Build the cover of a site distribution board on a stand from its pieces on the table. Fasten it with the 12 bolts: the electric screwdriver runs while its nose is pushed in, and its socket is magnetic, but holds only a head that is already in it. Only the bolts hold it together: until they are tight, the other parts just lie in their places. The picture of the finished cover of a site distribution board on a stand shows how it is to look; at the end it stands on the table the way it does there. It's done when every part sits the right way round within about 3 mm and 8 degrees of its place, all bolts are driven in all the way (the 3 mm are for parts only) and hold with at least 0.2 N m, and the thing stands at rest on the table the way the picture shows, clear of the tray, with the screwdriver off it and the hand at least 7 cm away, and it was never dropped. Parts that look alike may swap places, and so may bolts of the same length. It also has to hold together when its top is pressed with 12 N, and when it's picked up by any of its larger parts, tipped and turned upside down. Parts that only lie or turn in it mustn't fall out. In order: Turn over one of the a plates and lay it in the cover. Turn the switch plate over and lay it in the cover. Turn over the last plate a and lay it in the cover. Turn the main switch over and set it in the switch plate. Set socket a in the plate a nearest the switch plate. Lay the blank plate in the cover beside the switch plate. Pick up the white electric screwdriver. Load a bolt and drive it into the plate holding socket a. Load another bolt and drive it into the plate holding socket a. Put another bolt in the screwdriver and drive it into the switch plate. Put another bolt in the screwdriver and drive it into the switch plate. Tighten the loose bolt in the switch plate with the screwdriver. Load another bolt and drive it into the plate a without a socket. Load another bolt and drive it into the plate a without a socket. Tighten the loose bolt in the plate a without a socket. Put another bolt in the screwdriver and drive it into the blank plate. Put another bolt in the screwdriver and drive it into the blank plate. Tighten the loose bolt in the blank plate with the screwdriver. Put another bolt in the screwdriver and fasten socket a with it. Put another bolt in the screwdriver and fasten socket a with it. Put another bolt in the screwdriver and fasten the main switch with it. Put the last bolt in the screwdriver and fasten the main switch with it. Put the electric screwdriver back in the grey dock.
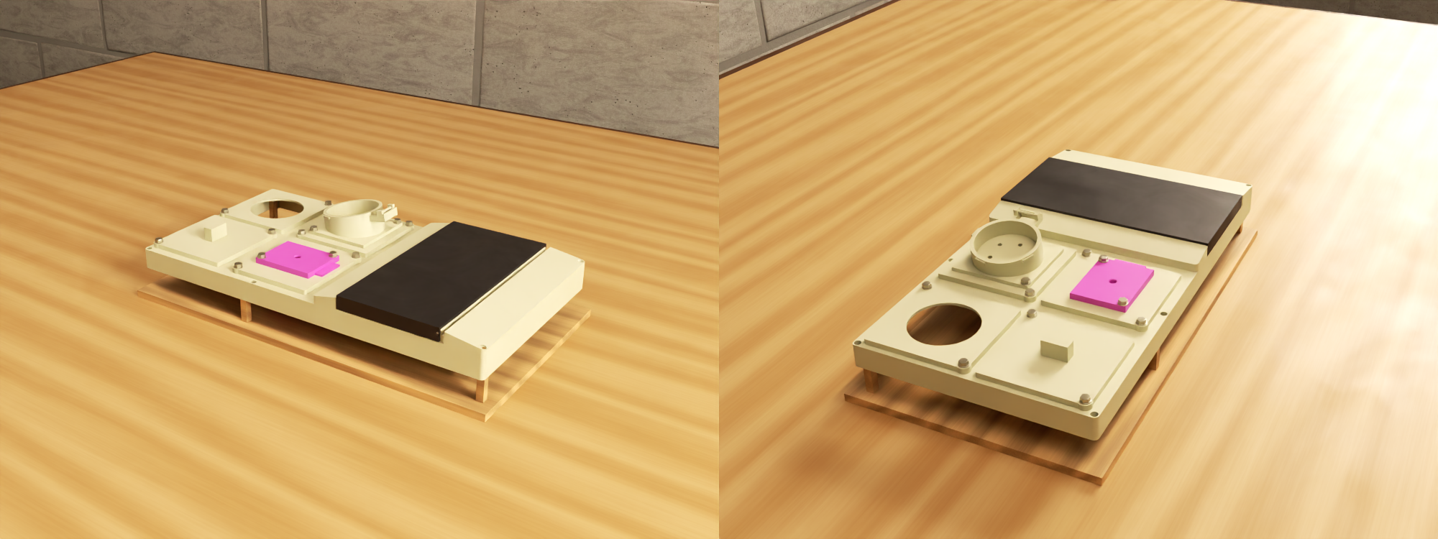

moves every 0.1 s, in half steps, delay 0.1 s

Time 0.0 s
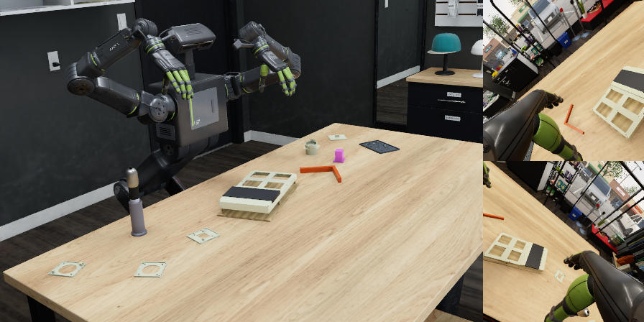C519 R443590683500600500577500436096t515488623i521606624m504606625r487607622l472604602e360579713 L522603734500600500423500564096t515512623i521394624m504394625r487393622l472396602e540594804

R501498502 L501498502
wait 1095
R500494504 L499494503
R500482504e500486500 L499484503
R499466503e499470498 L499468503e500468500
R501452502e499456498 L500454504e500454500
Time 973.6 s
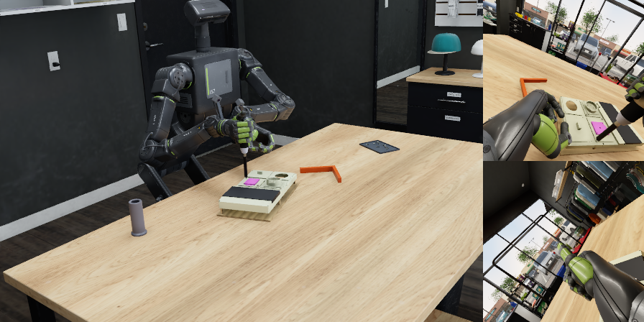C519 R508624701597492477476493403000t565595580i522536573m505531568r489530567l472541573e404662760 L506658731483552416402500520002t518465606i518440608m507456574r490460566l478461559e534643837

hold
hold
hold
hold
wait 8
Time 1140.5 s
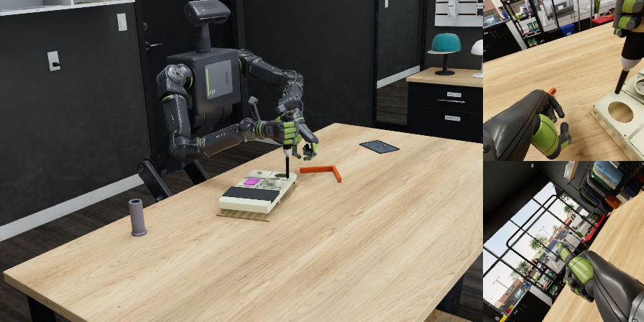C519 R545625696600493494494491401000t566595580i522534571m505529565r489528564l472540572e435658752 L544668729475593474415492553002t518465606i518441608m507456574r490460566l479461559e544617832

hold
hold
hold
hold
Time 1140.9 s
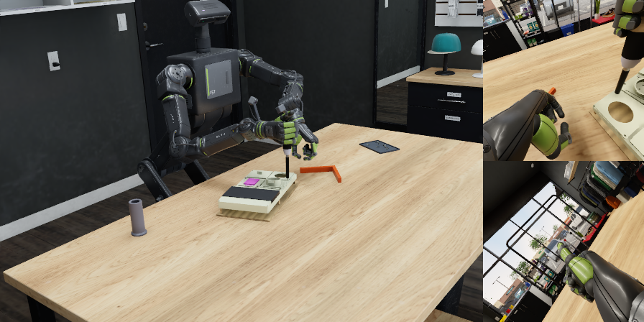C519 R545625696600493494494491401000t566595580i522534571m505529565r489528564l472540572e435658752 L544668729475593474415492553002t518465606i518441608m507456574r490460566l479461559e544617832

hold
hold
hold
hold
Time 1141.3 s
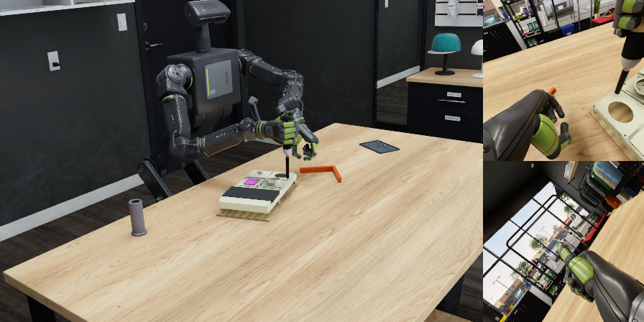C519 R545625696600493494494491401000t566595580i522534571m505529565r489528564l472540572e435658752 L544668729475593474415492553002t518465606i518441608m507456574r490460566l479461559e544617832

hold
hold
hold
hold
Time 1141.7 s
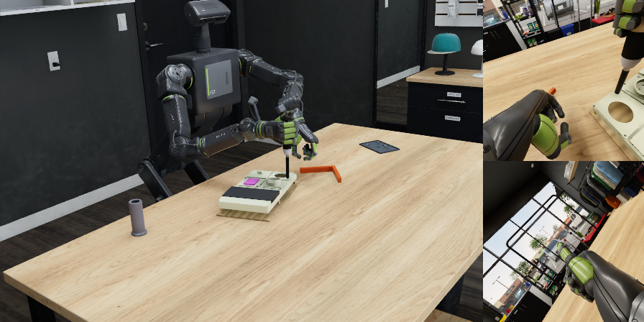C519 R545625696600493494494491401000t566595580i522534571m505529565r489528564l472540572e435658752 L544668729475593474415492553002t518465606i518441608m507456574r490460566l479461559e544617832

hold
hold
hold
hold
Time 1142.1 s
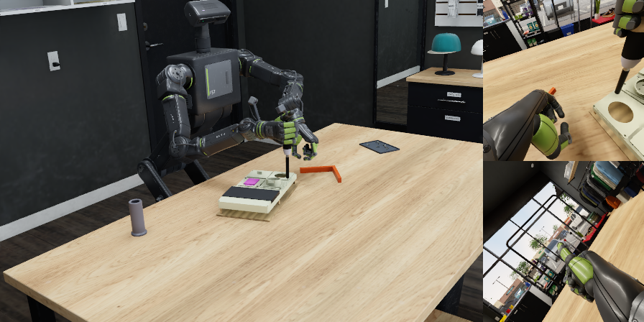C519 R545625696600493494494491401000t566595580i522534571m505529565r489528564l472540572e435658752 L544668729475593474415492553002t518465606i518441608m507456574r490460566l479461559e544617832

hold
hold
hold
hold
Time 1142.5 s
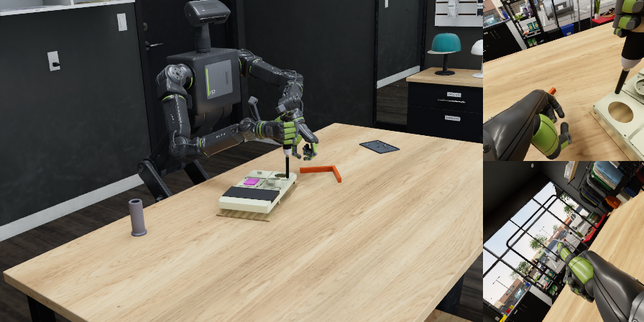C519 R545625696600493494494491401000t566595580i522534571m505529565r489528564l472540572e435658752 L544668729475593474415492553002t518465606i518441608m507456574r490460566l479461559e544617832

hold
hold
hold
hold
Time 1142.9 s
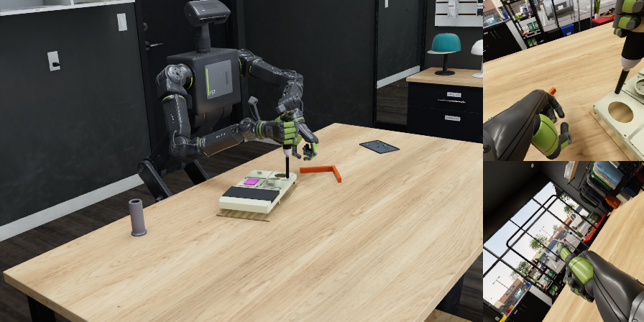C519 R545625696600493494494491401000t566595580i522534571m505529565r489528564l472540572e435658752 L544668729475593474415492553002t518465606i518441608m507456574r490460566l479461559e544617832

hold
hold
hold
hold
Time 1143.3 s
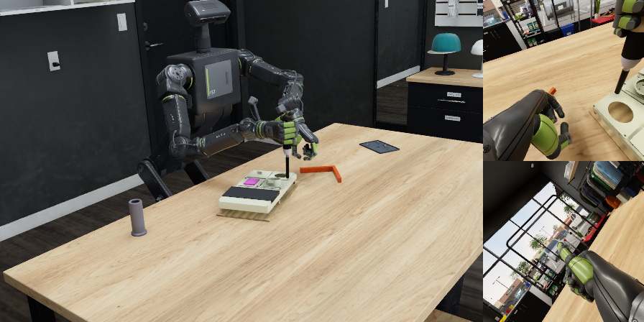C519 R545625696600493494494491401000t566595580i522534571m505529565r489528564l472540572e435658752 L544668729475593474415492553002t518465606i518441608m507456574r490460566l479461559e544617832

hold
hold
hold
hold
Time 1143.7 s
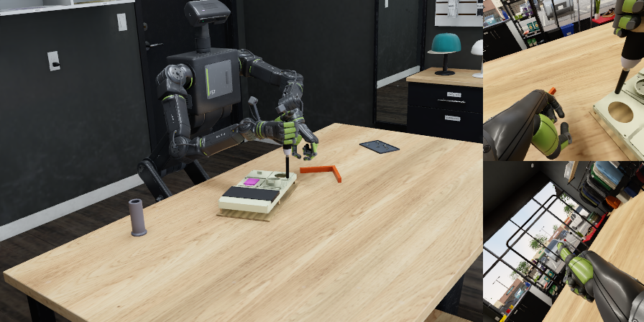C519 R545625696600493494494491401000t566595580i522534571m505529565r489528564l472540572e435658752 L544668729475593474415492553002t518465606i518441608m507456574r490460566l479461559e544617832

hold
hold
hold
hold
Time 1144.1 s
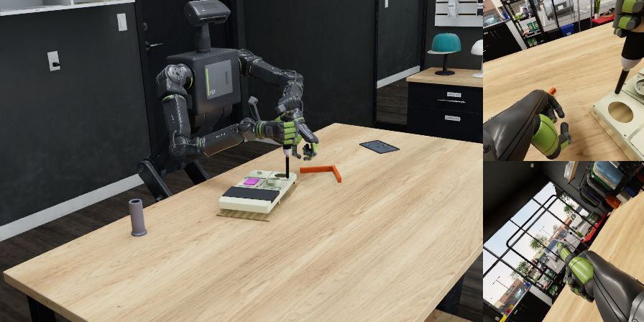C519 R545625696600493494494491401000t566595580i522534571m505529565r489528564l472540572e435658752 L544668729475593474415492553002t518465606i518441608m507456574r490460566l479461559e544617832

hold
hold
hold
hold
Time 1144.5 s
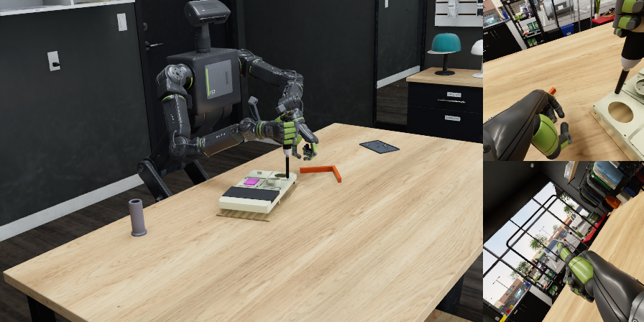C519 R545625696600493494494491401000t566595580i522534571m505529565r489528564l472540572e435658752 L544668729475593474415492553002t518465606i518441608m507456574r490460566l479461559e544617832

hold
hold
hold
hold
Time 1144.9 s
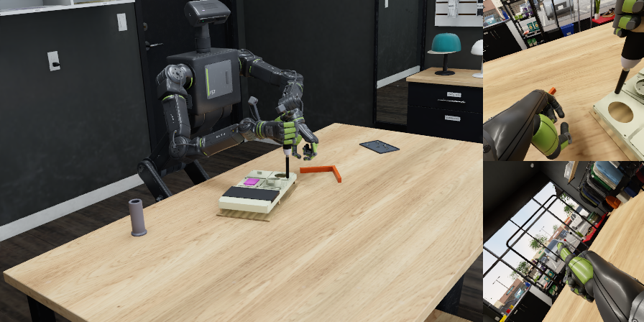C519 R545625696600493494494491401000t566595580i522534571m505529565r489528564l472540572e435658752 L544668729475593474415492553002t518465606i518441608m507456574r490460566l479461559e544617832

hold
hold
hold
hold
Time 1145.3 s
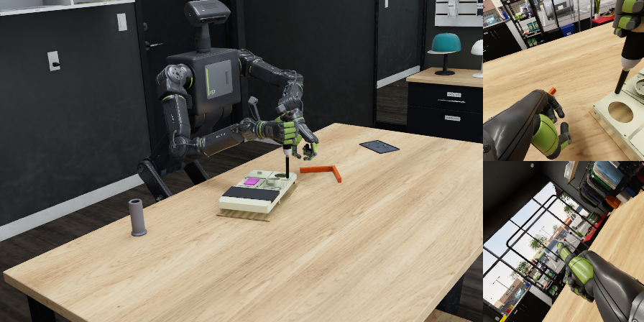C519 R545625696600493494494491401000t566595580i522534571m505529565r489528564l472540572e435658752 L544668729475593474415492553002t518465606i518441608m507456574r490460566l479461559e544617832

hold
hold
hold
hold
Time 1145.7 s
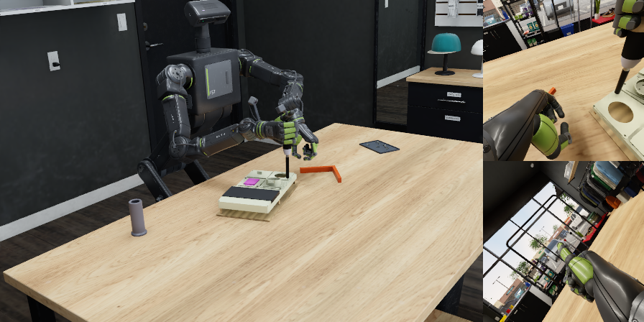C519 R545625696600493494494491401000t566595580i522534571m505529565r489528564l472540572e435658752 L544668729475593474415492553002t518465606i518441608m507456574r490460566l479461559e544617832

hold
hold
hold
hold
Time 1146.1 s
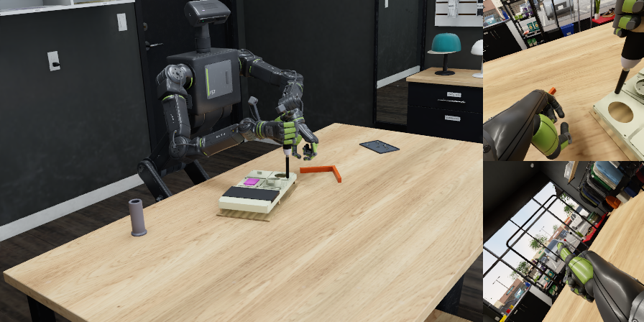C519 R545625696600493494494491401000t566595580i522534571m505529565r489528564l472540572e435658752 L544668729475593474415492553002t518465606i518441608m507456574r490460566l479461559e544617832

hold
hold
hold
hold
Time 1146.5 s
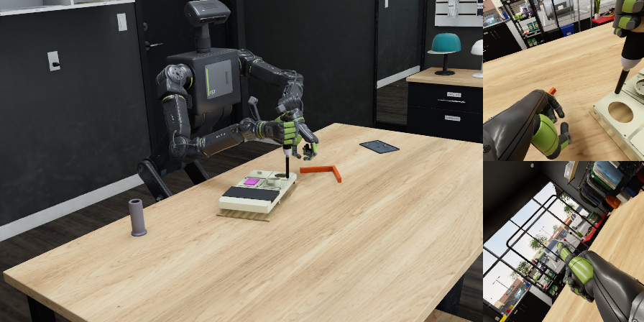C519 R545625696600493494494491401000t566595580i522534571m505529565r489528564l472540572e435658752 L544668729475593474415492553002t518465606i518441608m507456574r490460566l479461559e544617832

hold
hold
hold
hold
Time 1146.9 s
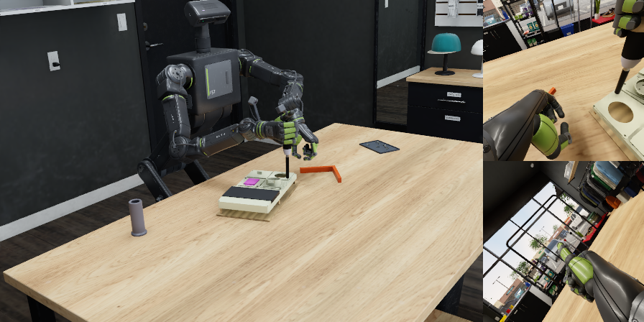C519 R545625696600493494494491401000t566595580i522534571m505529565r489528564l472540572e435658752 L544668729475593474415492553002t518465606i518441608m507456574r490460566l479461559e544617832

hold
hold
hold
hold
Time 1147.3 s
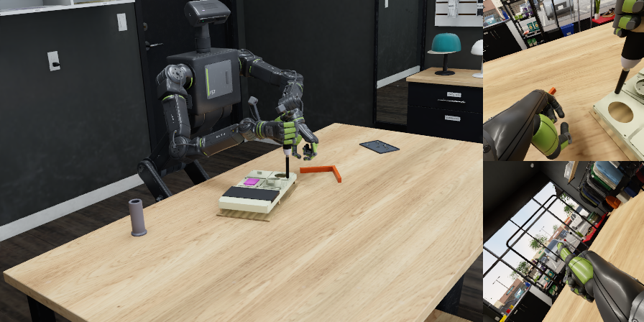C519 R545625696600493494494491401000t566595580i522534571m505529565r489528564l472540572e435658752 L544668729475593474415492553002t518465606i518441608m507456574r490460566l479461559e544617832

hold
hold
hold
hold
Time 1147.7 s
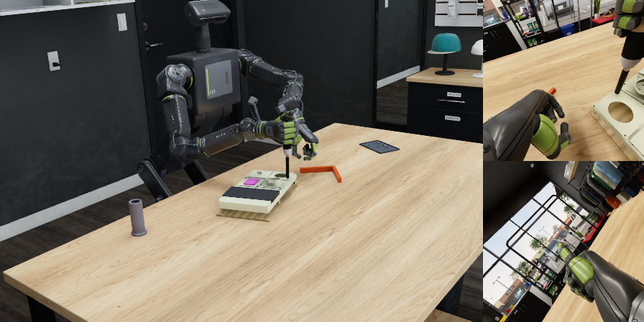C519 R545625696600493494494491401000t566595580i522534571m505529565r489528564l472540572e435658752 L544668729475593474415492553002t518465606i518441608m507456574r490460566l479461559e544617832

hold
hold
hold
hold
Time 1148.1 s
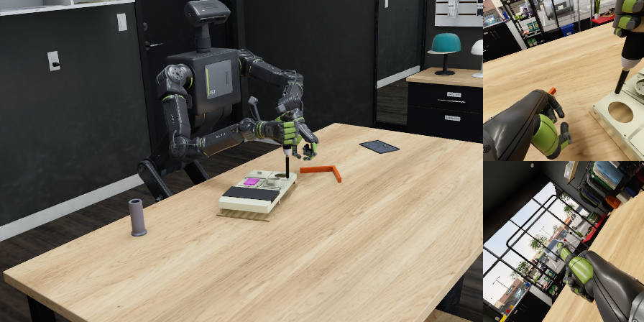C519 R545625696600493494494491401000t566595580i522534571m505529565r489528564l472540572e435658752 L544668729475593474415492553002t518465606i518441608m507456574r490460566l479461559e544617832

hold
hold
hold
hold
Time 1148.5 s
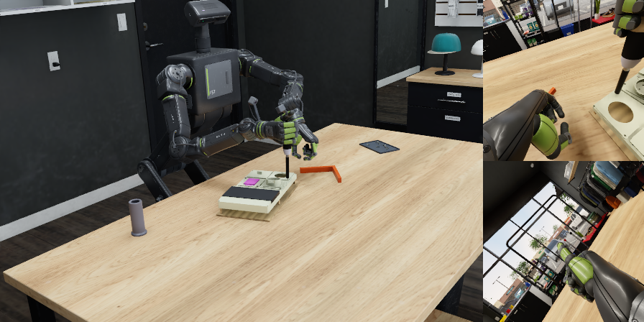C519 R545625696600493494494491401000t566595580i522534571m505529565r489528564l472540572e435658752 L544668729475593474415492553002t518465606i518441608m507456574r490460566l479461559e544617832

hold
hold
hold
hold
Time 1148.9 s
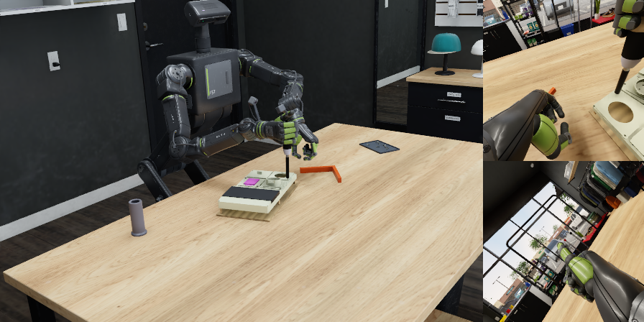C519 R545625696600493494494491401000t566595580i522534571m505529565r489528564l472540572e435658752 L544668729475593474415492553002t518465606i518441608m507456574r490460566l479461559e544617832

hold
hold
hold
hold
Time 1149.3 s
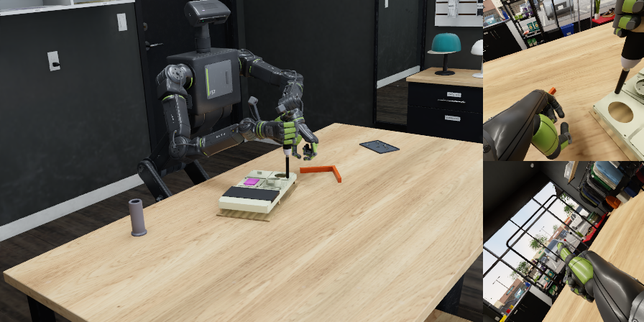C519 R545625696600493494494491401000t566595580i522534571m505529565r489528564l472540572e435658752 L544668729475593474415492553002t518465606i518441608m507456574r490460566l479461559e544617832

hold
hold
hold
hold
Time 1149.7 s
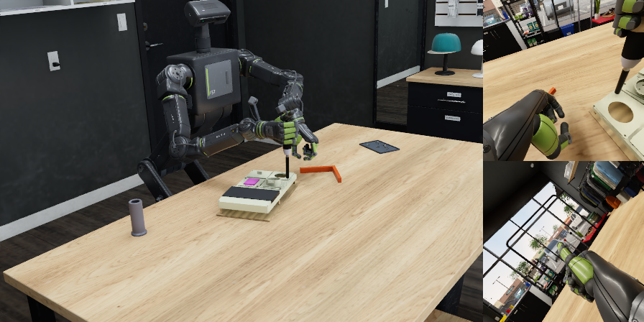C519 R545625696600493494494491401000t566595580i522534571m505529565r489528564l472540572e435658752 L544668729475593474415492553002t518465606i518441608m507456574r490460566l479461559e544617832

hold
hold
hold
hold
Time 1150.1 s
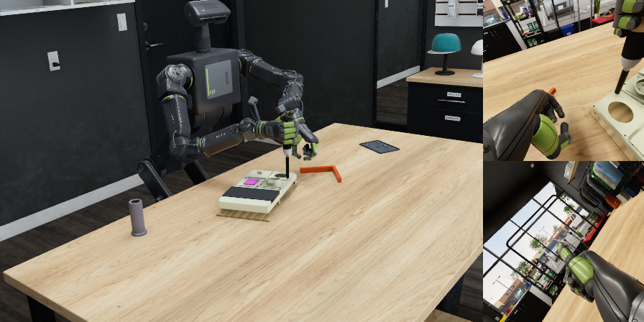C519 R545625696600493494494491401000t566595580i522534571m505529565r489528564l472540572e435658752 L544668729475593474415492553002t518465606i518441608m507456574r490460566l479461559e544617832

hold
hold
hold
hold
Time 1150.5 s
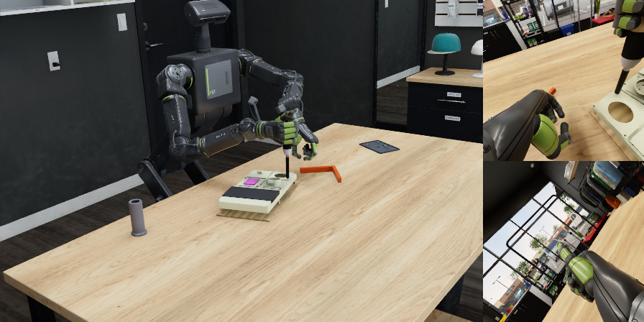C519 R545625696600493494494491401000t566595580i522534571m505529565r489528564l472540572e435658752 L544668729475593474415492553002t518465606i518441608m507456574r490460566l479461559e544617832

hold
hold
hold
hold
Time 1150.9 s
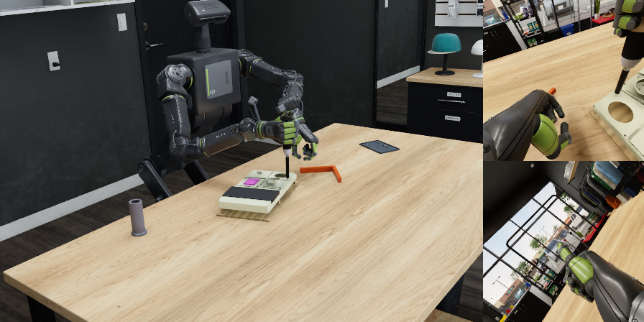C519 R545625696600493494494491401000t566595580i522534571m505529565r489528564l472540572e435658752 L544668729475593474415492553002t518465606i518441608m507456574r490460566l479461559e544617832

hold
hold
hold
hold
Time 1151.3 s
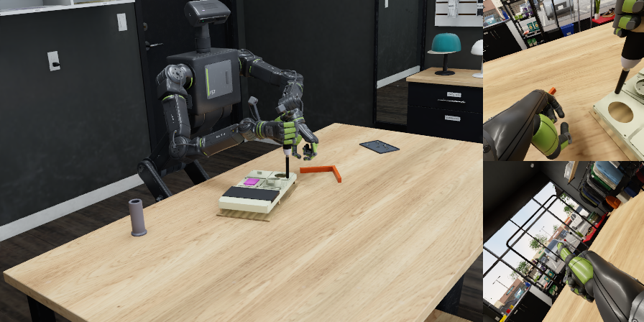C519 R545625696600493494494491401000t566595580i522534571m505529565r489528564l472540572e435658752 L544668729475593474415492553002t518465606i518441608m507456574r490460566l479461559e544617832

hold
hold
hold
hold
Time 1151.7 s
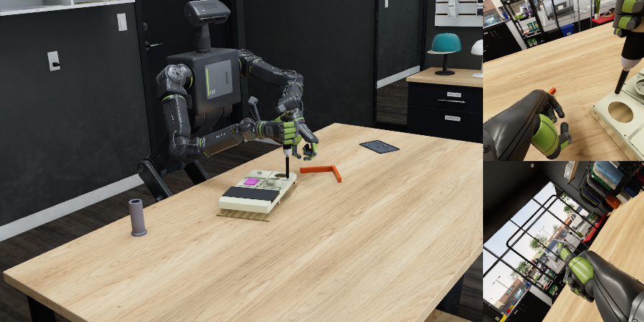C519 R545625696600493494494491401000t566595580i522534571m505529565r489528564l472540572e435658752 L544668729475593474415492553002t518465606i518441608m507456574r490460566l479461559e544617832

hold
hold
hold
hold
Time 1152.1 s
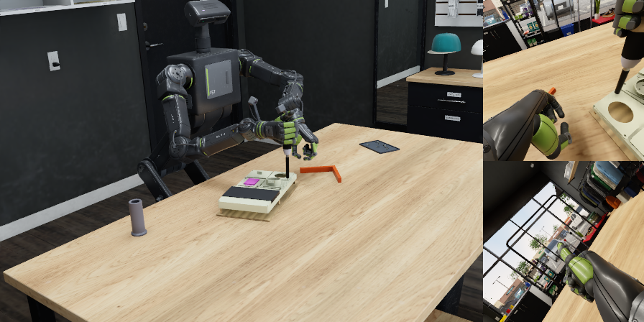C519 R545625696600493494494491401000t566595580i522534571m505529565r489528564l472540572e435658752 L544668729475593474415492553002t518465606i518441608m507456574r490460566l479461559e544617832

hold
hold
hold
hold
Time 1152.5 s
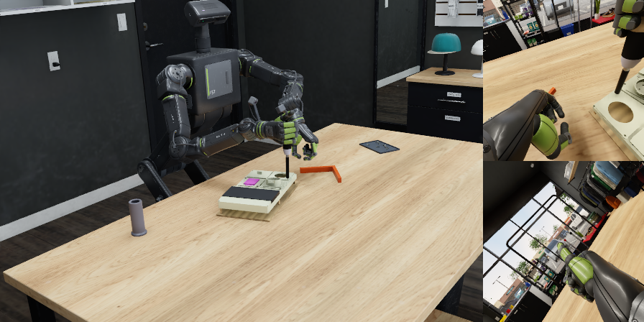C519 R545625696600493494494491401000t566595580i522534571m505529565r489528564l472540572e435658752 L544668729475593474415492553002t518465606i518441608m507456574r490460566l479461559e544617832

hold
hold
hold
hold
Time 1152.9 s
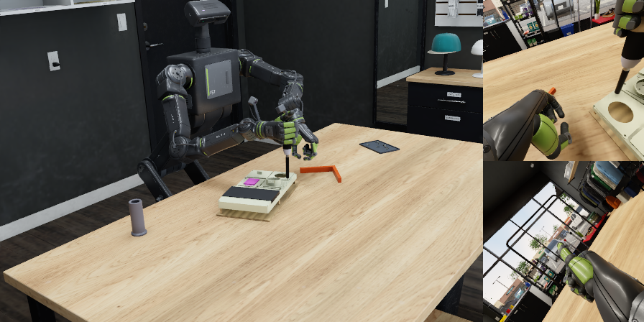C519 R545625696600493494494491401000t566595580i522534571m505529565r489528564l472540572e435658752 L544668729475593474415492553002t518465606i518441608m507456574r490460566l479461559e544617832

hold
hold
hold
hold
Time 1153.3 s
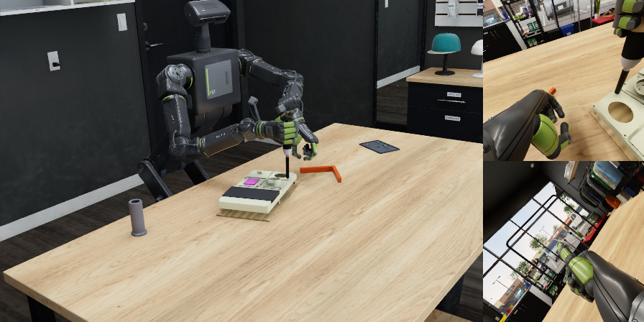C519 R545625696600493494494491401000t566595580i522534571m505529565r489528564l472540572e435658752 L544668729475593474415492553002t518465606i518441608m507456574r490460566l479461559e544617832

hold
hold
hold
hold
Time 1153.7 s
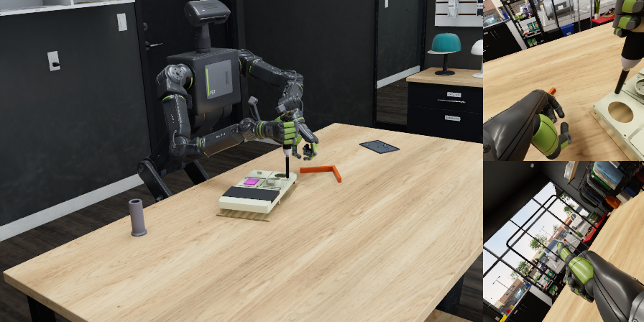C519 R545625696600493494494491401000t566595580i522534571m505529565r489528564l472540572e435658752 L544668729475593474415492553002t518465606i518441608m507456574r490460566l479461559e544617832

hold
hold
hold
hold
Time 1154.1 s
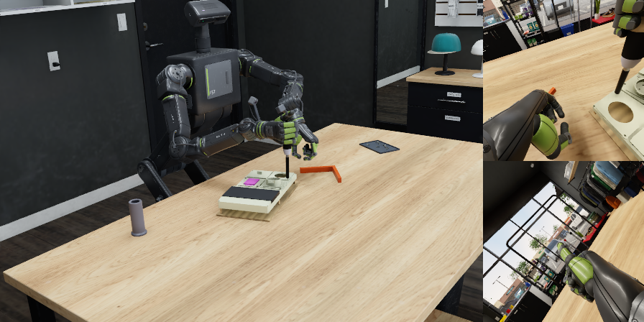C519 R545625696600493494494491401000t566595580i522534571m505529565r489528564l472540572e435658752 L544668729475593474415492553002t518465606i518441608m507456574r490460566l479461559e544617832

hold
hold
hold
hold
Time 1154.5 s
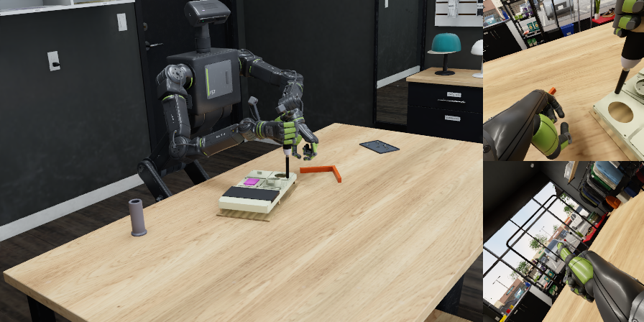C519 R545625696600493494494491401000t566595580i522534571m505529565r489528564l472540572e435658752 L544668729475593474415492553002t518465606i518441608m507456574r490460566l479461559e544617832

hold
hold
hold
hold
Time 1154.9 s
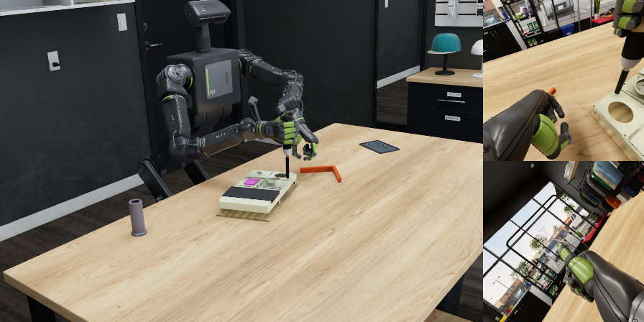C519 R545625696600493494494491401000t566595580i522534571m505529565r489528564l472540572e435658752 L544668729475593474415492553002t518465606i518441608m507456574r490460566l479461559e544617832

hold
hold
hold
hold
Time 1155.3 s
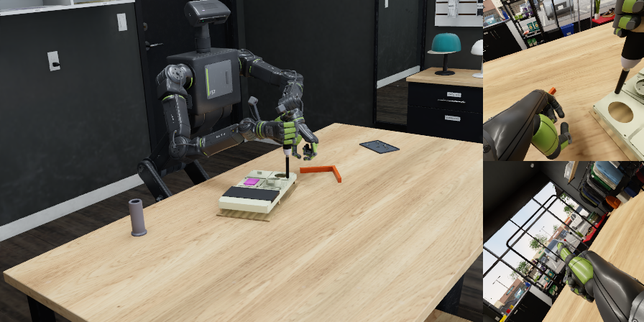C519 R545625696600493494494491401000t566595580i522534571m505529565r489528564l472540572e435658752 L544668729475593474415492553002t518465606i518441608m507456574r490460566l479461559e544617832

hold
hold
hold
hold
